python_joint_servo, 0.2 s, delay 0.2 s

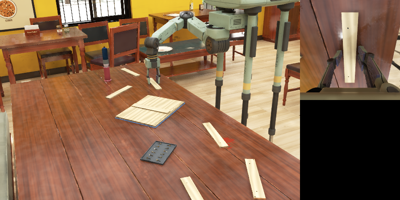R joints 94 107 -96 125 -80 75 127, 561 -206 18, 0 0 -100, -99 13 0, 46. Torso joints 592. Base. Camera 1301 1536 690, -35 -85 -39, -92 40 -5
arm.servo_j([1.638, 1.862, -1.684, 2.190, -1.392, 1.312, 2.209])
arm.gripper.move(0.046)
torso.move(0.592)
base.move(0.000, 0.000, 0.000)

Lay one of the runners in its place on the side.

arm.gripper.move(0.027)
